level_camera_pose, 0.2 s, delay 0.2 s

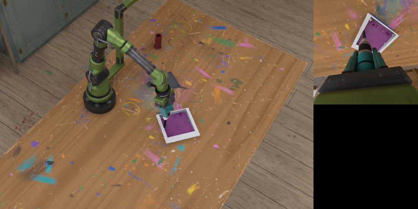R 142 1487 1038, 23 97 -13, 53 -1 85, 41. Camera 1657, 5 81 59, 100 -6 0
R535872510523597487553499585041

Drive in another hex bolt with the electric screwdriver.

R535872510522597487553499585031
